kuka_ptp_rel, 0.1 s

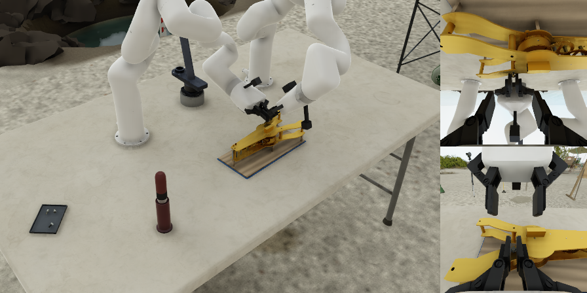R joints 32 27 43 139 -110 86 154, 377 45 106, 97 5 -24, 5 -100 0, 8. L joints 3 40 33 83 3 97 36, 436 45 156, -67 0 -74, 0 -100 0, 60. Camera 1324 -1012 1020, -60 53 -60, 65 76 2

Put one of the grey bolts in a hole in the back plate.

R: PTP_REL {A1 2.93, A2 -1.13, A3 -3.03, A4 -0.11, A5 0.79, A6 -1.51, A7 0.45}
R: GRIP(6.5)
